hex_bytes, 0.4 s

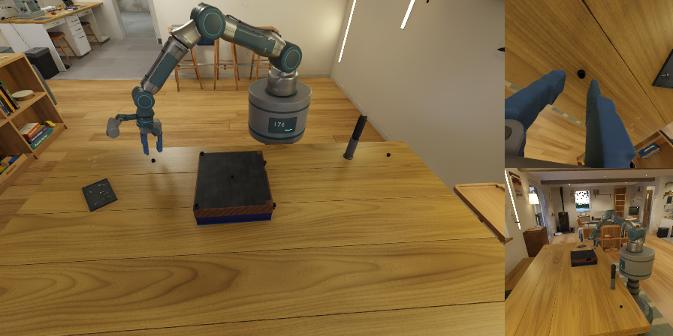R -457 647 827, -16 98 -11, -81 -19 -55, 39. Base. Camera 1467, 1 67 75, 100 -2 0

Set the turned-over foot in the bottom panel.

8477DA968800800800C1C800800800
